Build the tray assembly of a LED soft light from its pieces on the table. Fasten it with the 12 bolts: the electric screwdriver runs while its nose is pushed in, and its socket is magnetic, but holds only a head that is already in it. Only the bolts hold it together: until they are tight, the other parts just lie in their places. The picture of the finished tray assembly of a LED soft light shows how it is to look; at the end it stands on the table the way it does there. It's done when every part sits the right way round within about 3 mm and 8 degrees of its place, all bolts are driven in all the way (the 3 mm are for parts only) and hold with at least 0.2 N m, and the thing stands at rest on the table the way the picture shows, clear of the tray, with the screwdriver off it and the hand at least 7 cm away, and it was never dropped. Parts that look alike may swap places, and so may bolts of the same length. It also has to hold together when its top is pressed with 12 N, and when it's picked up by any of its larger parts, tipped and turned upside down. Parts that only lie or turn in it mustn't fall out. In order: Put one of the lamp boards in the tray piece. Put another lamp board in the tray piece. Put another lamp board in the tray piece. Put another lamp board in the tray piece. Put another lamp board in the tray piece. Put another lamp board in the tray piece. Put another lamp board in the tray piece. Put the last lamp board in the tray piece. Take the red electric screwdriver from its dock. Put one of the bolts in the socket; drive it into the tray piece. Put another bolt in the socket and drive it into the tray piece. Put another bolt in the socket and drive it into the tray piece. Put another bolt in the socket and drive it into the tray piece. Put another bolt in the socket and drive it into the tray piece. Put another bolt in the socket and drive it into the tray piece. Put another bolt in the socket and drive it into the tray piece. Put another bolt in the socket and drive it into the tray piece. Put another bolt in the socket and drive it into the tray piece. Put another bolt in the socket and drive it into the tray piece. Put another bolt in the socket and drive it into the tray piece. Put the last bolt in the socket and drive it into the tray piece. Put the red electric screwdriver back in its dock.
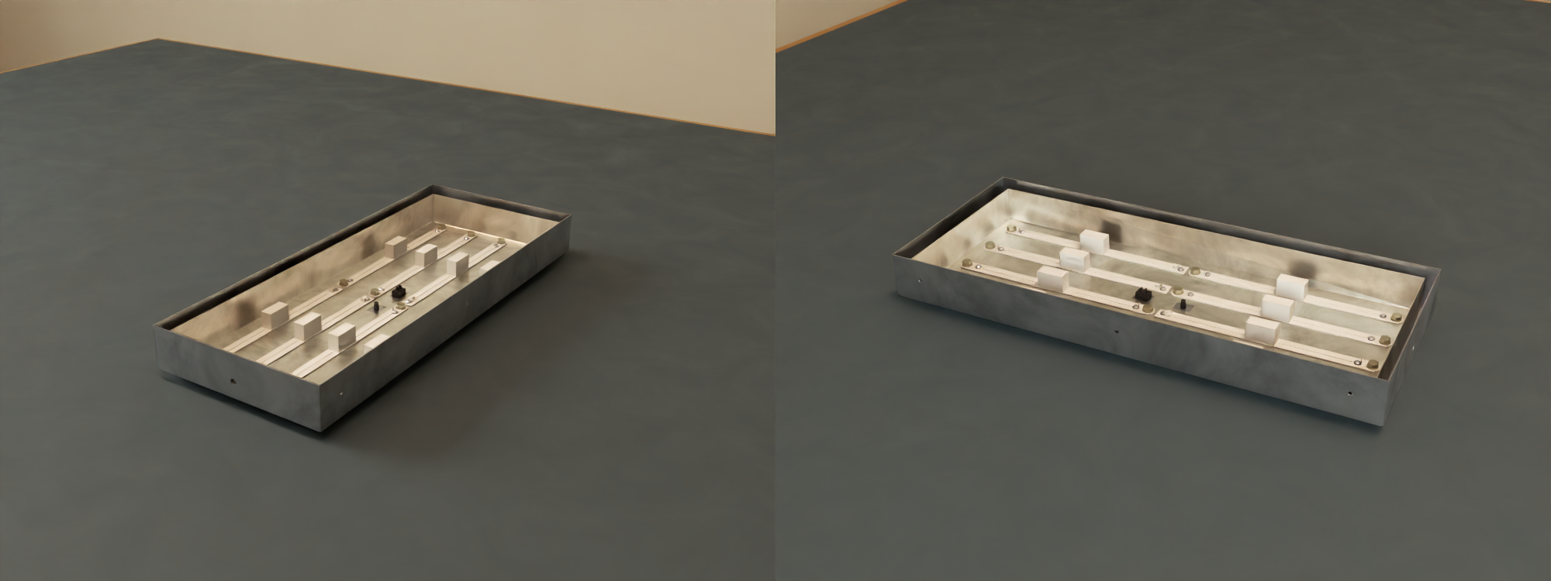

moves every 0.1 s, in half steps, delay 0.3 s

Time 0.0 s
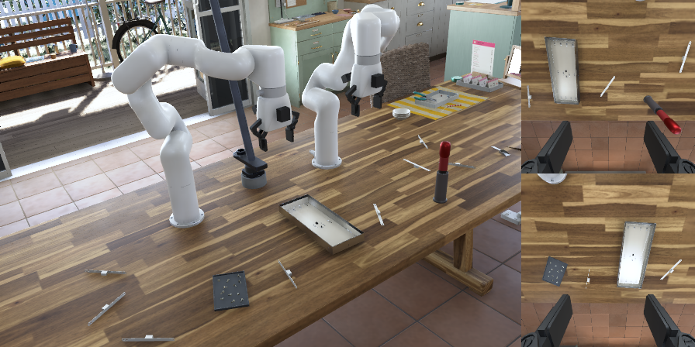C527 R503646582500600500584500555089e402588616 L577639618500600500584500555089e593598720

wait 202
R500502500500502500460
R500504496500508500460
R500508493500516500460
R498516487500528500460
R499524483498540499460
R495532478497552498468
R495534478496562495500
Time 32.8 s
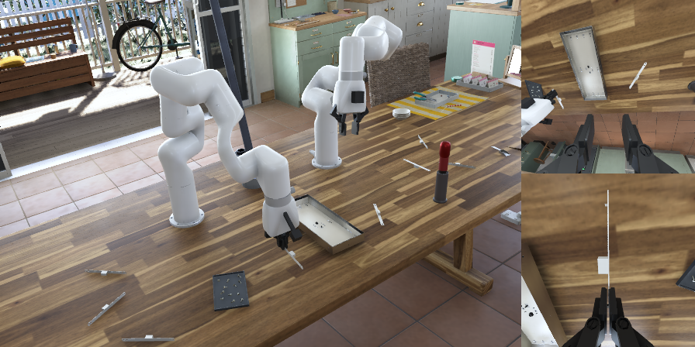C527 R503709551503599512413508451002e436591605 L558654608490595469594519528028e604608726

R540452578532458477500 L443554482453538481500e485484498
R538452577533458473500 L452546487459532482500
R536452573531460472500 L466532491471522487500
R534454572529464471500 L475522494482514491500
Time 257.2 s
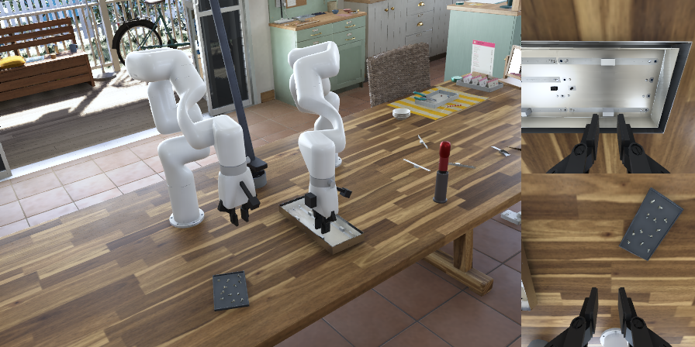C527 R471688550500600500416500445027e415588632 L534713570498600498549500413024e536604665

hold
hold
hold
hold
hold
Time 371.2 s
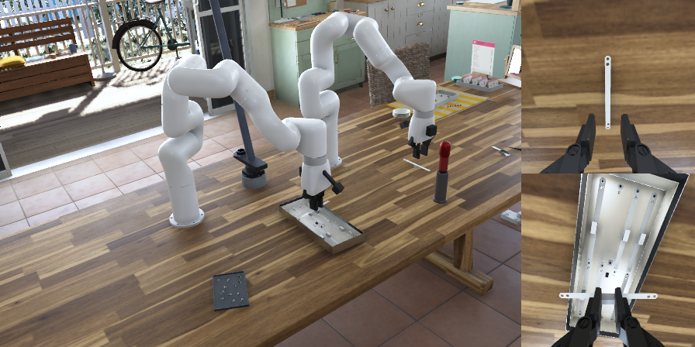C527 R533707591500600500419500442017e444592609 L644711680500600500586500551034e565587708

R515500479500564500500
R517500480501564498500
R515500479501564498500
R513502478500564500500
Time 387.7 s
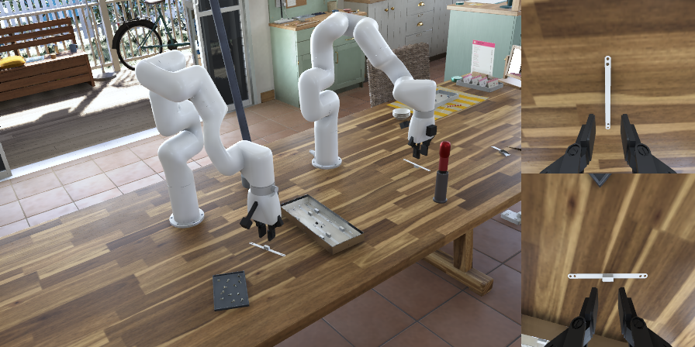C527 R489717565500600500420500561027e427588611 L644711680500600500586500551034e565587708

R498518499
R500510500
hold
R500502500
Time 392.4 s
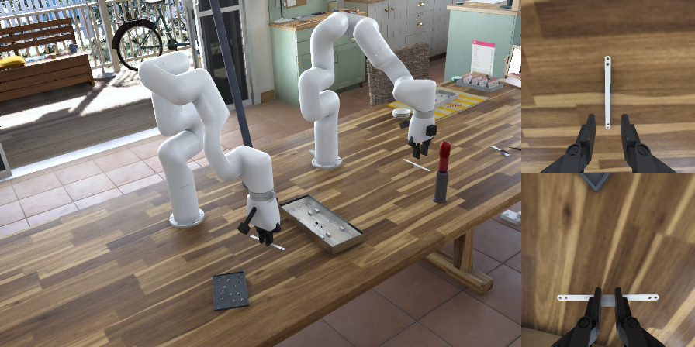C527 R491716564500600500426500567017e427588612 L644711680500600500586500551034e565587708

R594486522500516500500
R599490522500516500500
R602492524500516500500
R605494523500516500500 L500502500
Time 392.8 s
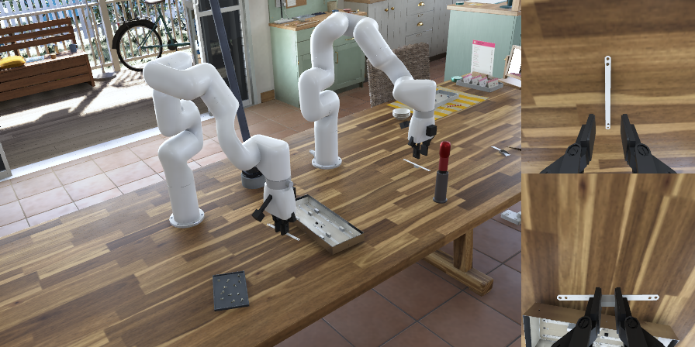C527 R504710567499600500433499574017e431588611 L644711680500600500586500551034e565587708

R600496520498514499500
R586504517498514499500
R572508515498512499500
R549516508500508500500
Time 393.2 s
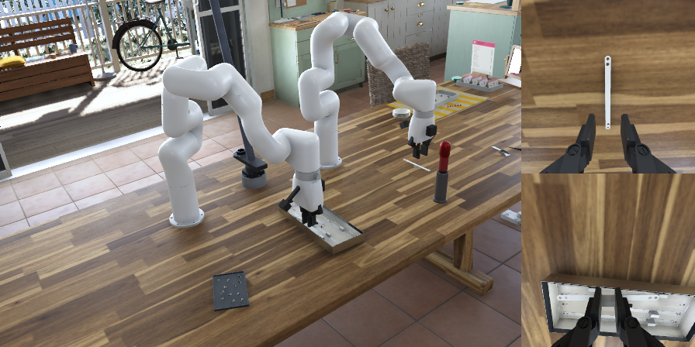C527 R529708572499600500444500583017e447594607 L644711680500600500586500551034e565587708

R532518505501504498500
R514520504
R503514502
R500508500
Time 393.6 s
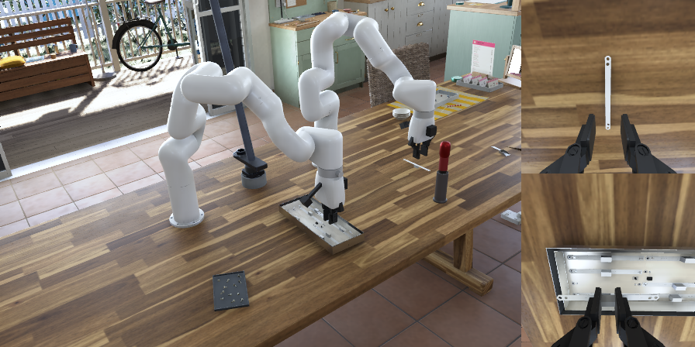C527 R542710575499600499450500587017e455598605 L644711680500600500586500551034e565587708

hold
hold
hold
hold
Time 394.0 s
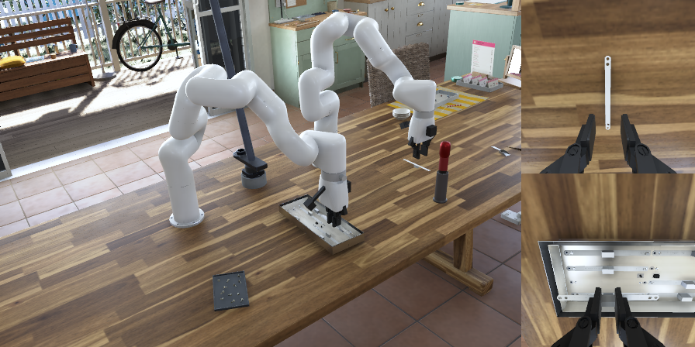C527 R544713575499600500451500587017e457600605 L644711680500600500586500551034e565587708

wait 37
R500504500
R500510500
R500520500502502501500
R500528500
R500530500
R502526501
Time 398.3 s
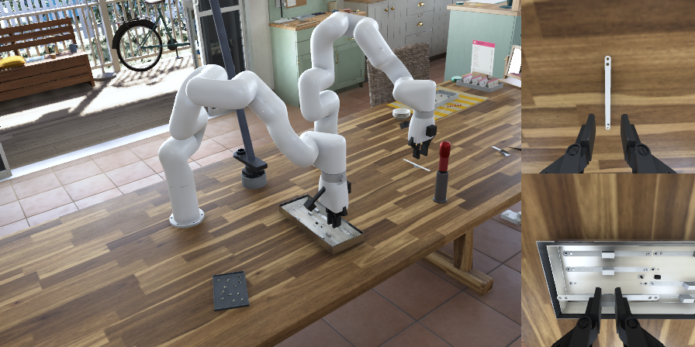C527 R544715575499600500451500587017e458601604 L644711680500600500586500551034e565587708

R502518501
R500514500
R498510499
R498506499
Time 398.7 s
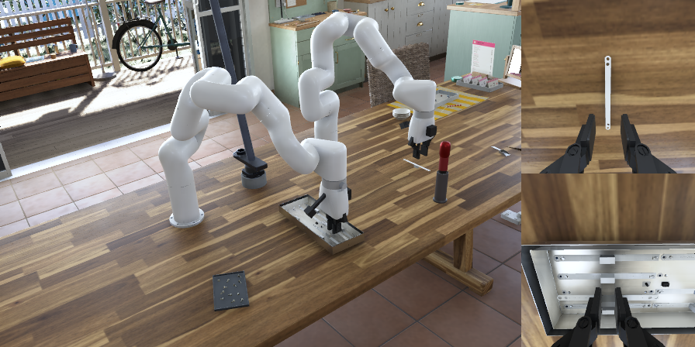C527 R544721576499600500451499587017e461603603 L644711680500600500586500551034e565587708

R500504500
hold
hold
hold
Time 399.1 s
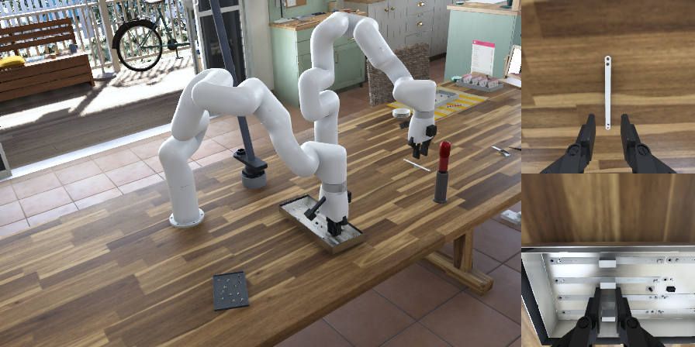C527 R544722575499600500451499587017e461603603 L644711680500600500586500551034e565587708

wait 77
R500502500500500500514 L500500500500500500485
R500502500500500500507 L502504497
L503510490
L509522482
L515534474
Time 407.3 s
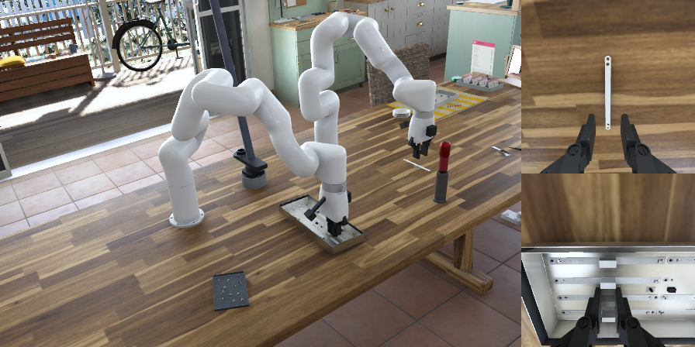C527 R544723575499600500451500587023e461603603 L644712680500600500586500551026e566587707

L515540474
L511540478
R499496502 L508532486
R500486500 L503524495
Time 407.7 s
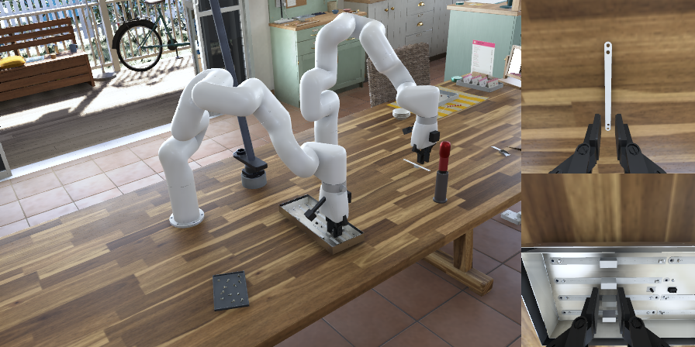C527 R544723575500600500451500587024e461603603 L647718675499600500586501551019e572589700

R501470498 L503512499
R502454497500500500500 L500508500
R501454498
R500466500
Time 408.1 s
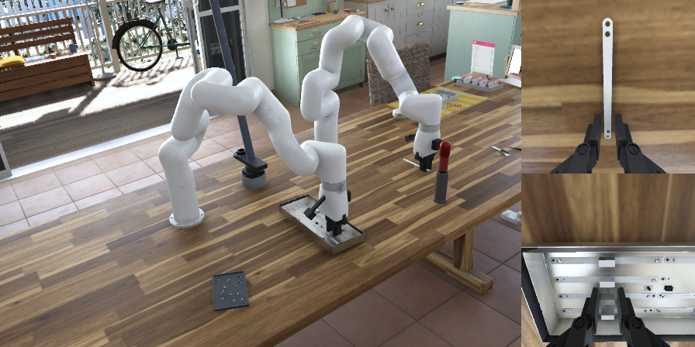C527 R544720575499600500451500587024e460602604 L648724673499600500586500551019e577591696

R496482502
hold
hold
L500500500501500498487
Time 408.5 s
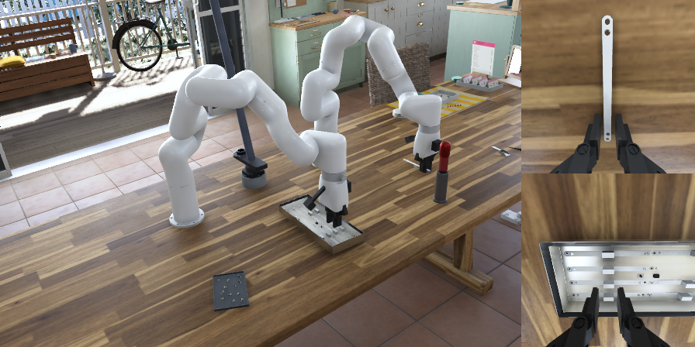C527 R544712575499600500451500587024e456599605 L648724673500600500586500551019e577591695

hold
L500500500500500500500
hold
hold
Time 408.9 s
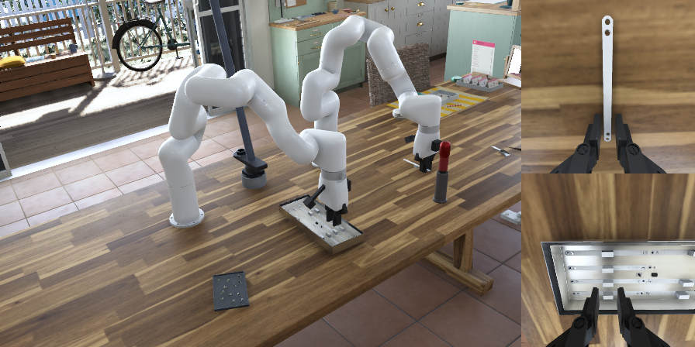C527 R544712575499600500451500587024e456599605 L648724673500600500586499551018e577591695

hold
hold
hold
hold
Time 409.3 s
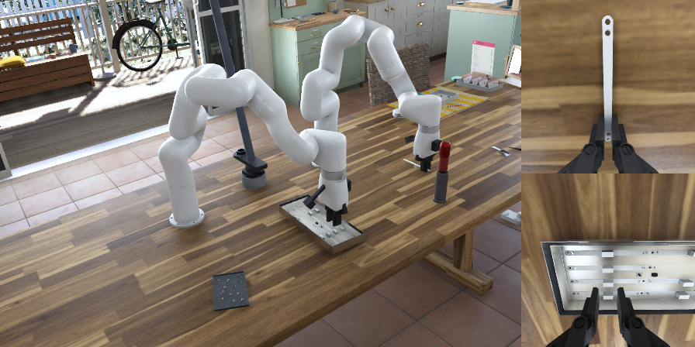C527 R544712575499600500451500587024e456599605 L648724673500600500586500551008e577591695

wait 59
R500498500500498500503 L500496500
R500496500501492498500 L500490500
R497492501504484493500 L499478497
R492488502506474490500 L496468495499500502500
R491482504507464485500 L487458487496500507500
R490474508506454483500 L473454479493500512500
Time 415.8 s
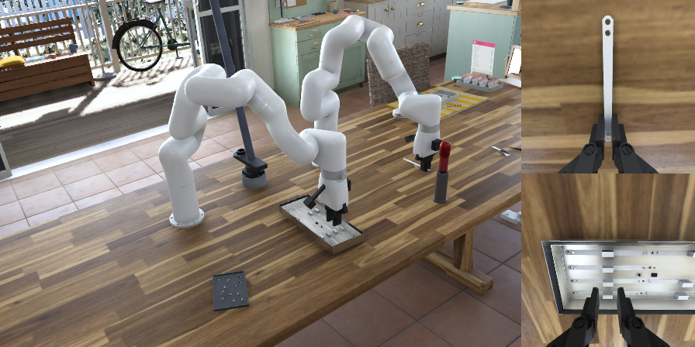C527 R544711575500600501448500585027e455599605 L648723673500600500586500551008e575591697

R485470505505448480500 L457454463488500516500
R483468506504444474500 L442460449486498524500
R480468507502442473500 L428464438481498531500
R481466508499444474500 L424466433479500534500
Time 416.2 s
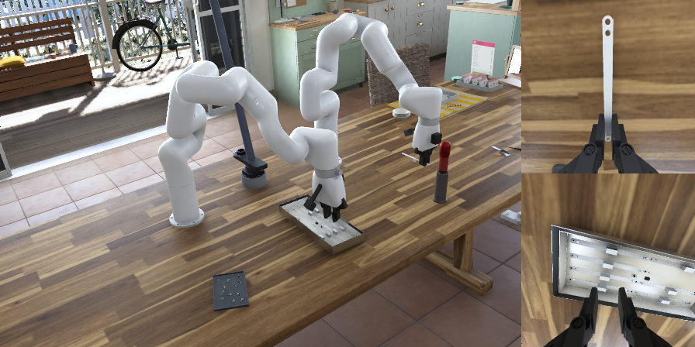C527 R542708576509599506428502570027e450596604 L645715671496600497586505551008e570589701

R480466509498446473500 L420468431477500535500
R479468508496448472500 L418466427477500535500
R480466506492446470500 L416466426478500536500
R483466509491448469500 L418468427478500536500
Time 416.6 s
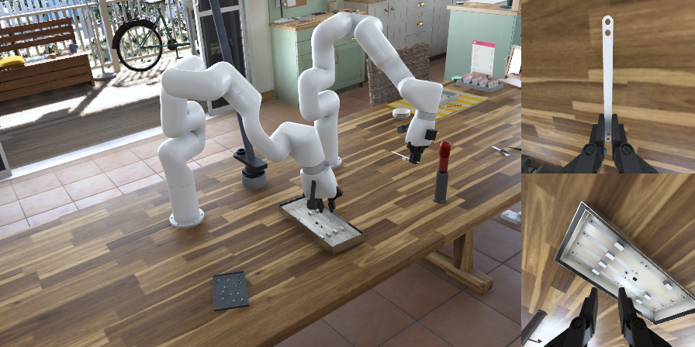C527 R538699578525596515407520530027e437590608 L628706657473595483581532549008e565587705

R481468508489448468500 L416468426476498537500
R484468507487448467500 L417466429476498537500
R485468505487448464500 L417466429478500536500
R485472505487450464500 L420468431478500536500
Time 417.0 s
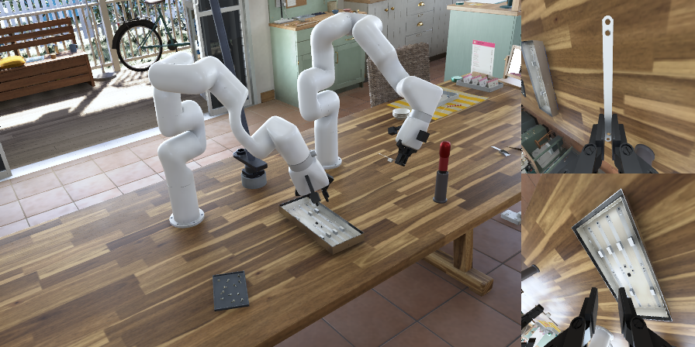C527 R534693580537590521408539496027e431588612 L613700643454583470572555543008e565587705

R486472503485452463500 L418470430478498536500
R488472504483454462500 L419472433477498535500
R491474504480454460500 L419472433477500535500
R491476504478456459500 L421470434478500536500
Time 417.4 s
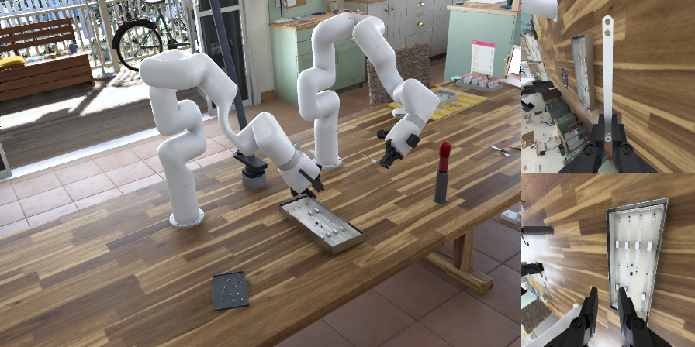C527 R530686581550581529430558459027e425587617 L595692627435563458554578532008e566588702

R492474502479458457500 L422468432478498536500
R491472499477460456500 L420468431478498536500
R491476499476462455500 L421470434478498536500
R493474500473464451500 L422468432478498536500e510518445
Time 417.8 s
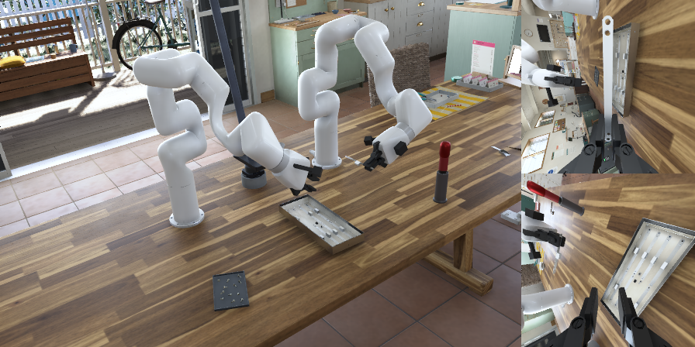C527 R528680582563568538474565429027e420587619 L576684611421534449529594517008e569590694

R491474499473466451500 L424468433478498536500
R490476501472470450500 L428468433478498533500
R490478501471472452500 L432474438481498531500
R491476504471474452500 L439478447484498527500
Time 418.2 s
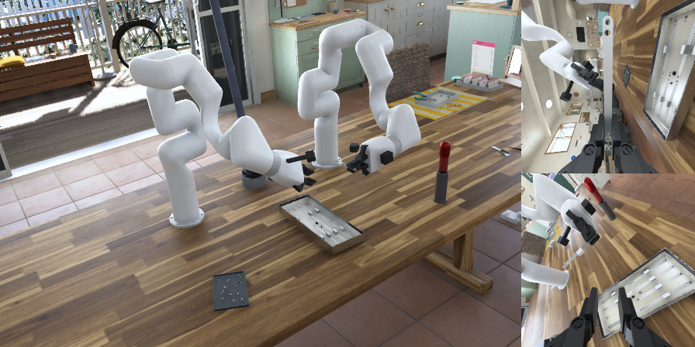C527 R526674582572552546516552416027e419587619 L559677596416504446504600502008e571593683

R492474502471480455500 L454484461488498521500
R493482500478486463500 L473488475492500514500
R494486499484488472500 L488492486
R494492499490492482500
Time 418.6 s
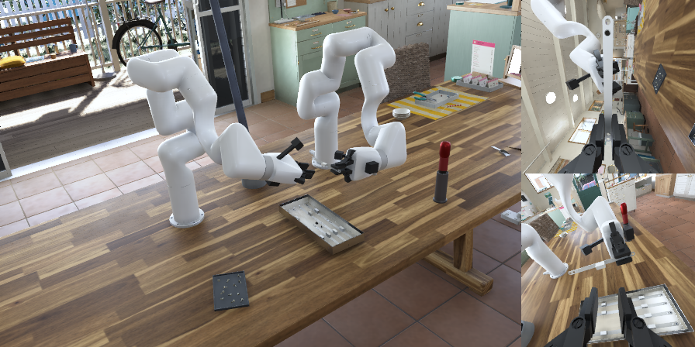C527 R524668583578535551547520414027e418587618 L545671584418480447483598489008e572598674

R497494501495496490500 L501500498499498502500
hold
R500502500500500500500 L500502500
hold
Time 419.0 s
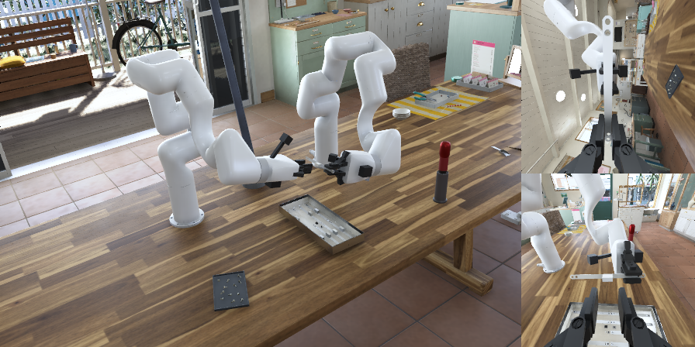C527 R523666582580527553555502416027e419587617 L542670582419475448479597486008e572599672

hold
hold
hold
hold
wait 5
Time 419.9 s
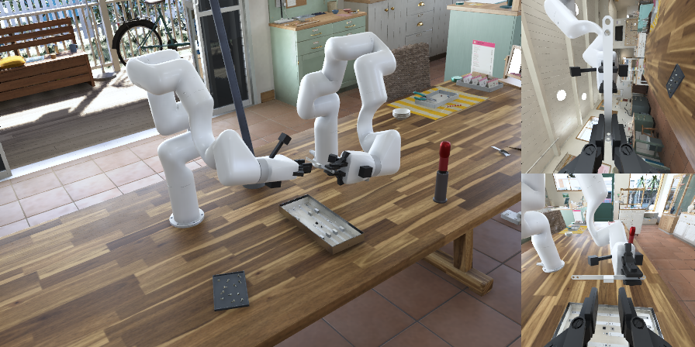C527 R523666583580526553555500417027e419587617 L542670582419474447478597486008e573599672

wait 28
R502500501
R505502503
R511506509
R518510513501500498500
R526514515
R526512515
R525510517
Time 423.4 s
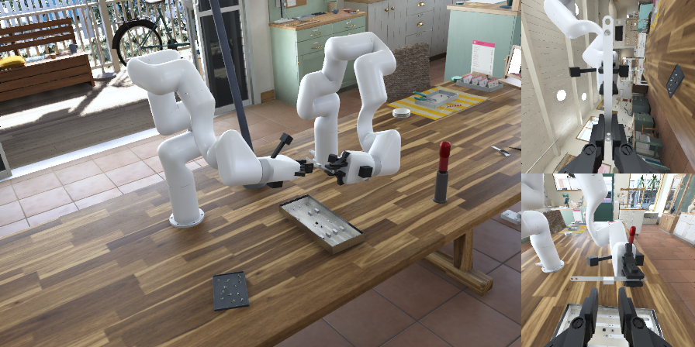C527 R525667584580526554555500417027e420587616 L542670581419474447478597486008e573599672

R521508512
R515508509
R511504504
R507500504
